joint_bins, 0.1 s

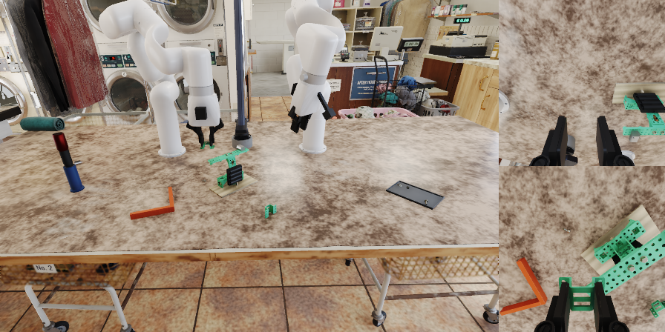R joints 88 -19 -49 136 -17 58 50, 379 -104 187, 0 0 -100, 2 100 0, 23. L joints -32 -22 39 132 25 79 35, 381 209 231, -21 -17 -96, 63 -77 0, 29. Camera 1271 55 525, -89 -2 -45, 0 100 -3

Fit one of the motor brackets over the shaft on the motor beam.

137 134 129 124 134 127 108 1 128 128 128 128 128 128 128 83
